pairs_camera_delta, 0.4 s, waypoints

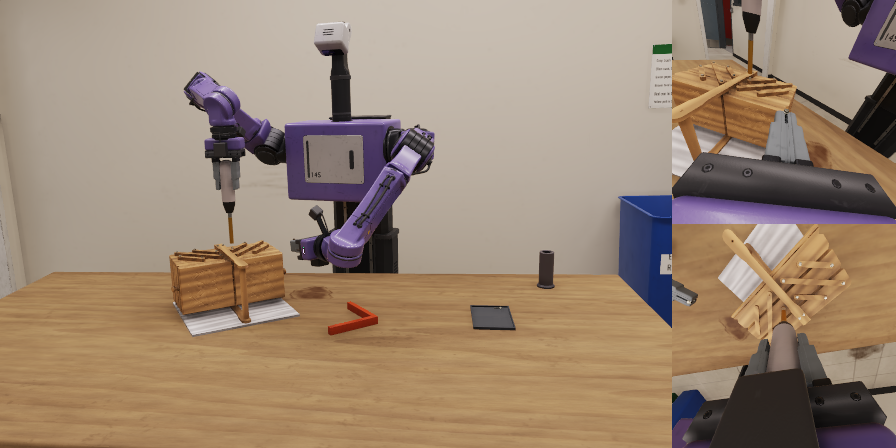R -286 -104 1629, 3 98 21, -99 0 14, 35. L -100 55 1564, -58 0 81, 80 -16 58, 2. Base. Camera 1324, -4 -98 -21

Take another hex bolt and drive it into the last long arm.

R: position x=+1 y=+10 z=+3 grip=-34 | L: position x=+0 y=+0 z=+0 grip=-2 | base forward=+0 left=+0 turn_left=+0.0
